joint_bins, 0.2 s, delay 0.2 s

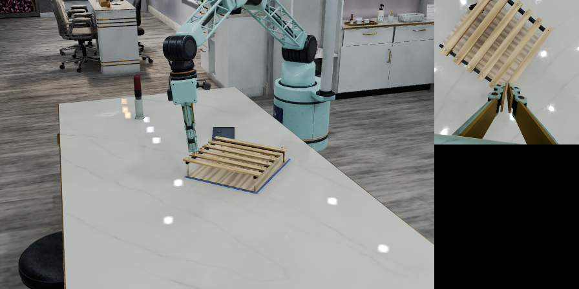R joints -42 56 59 8 65 -125, 752 713 119, -7 10 -99, 28 96 8, 5. Torso joints 7. Base. Camera 1115 2313 786, -25 -89 -38, -96 28 -1

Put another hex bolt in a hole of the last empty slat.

130 131 123 128 130 126 0 128 128 128 128
